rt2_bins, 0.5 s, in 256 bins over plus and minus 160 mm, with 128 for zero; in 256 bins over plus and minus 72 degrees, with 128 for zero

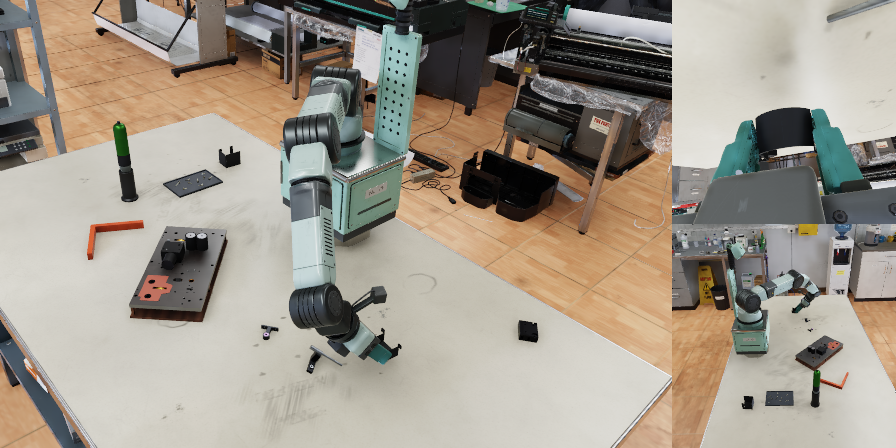R 304 440 64, -64 10 -76, -14 -99 0, 46. Camera 1001 1020 933, -59 -60 -54, -74 68 5

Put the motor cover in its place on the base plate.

0 128 127 136 128 128 128 161
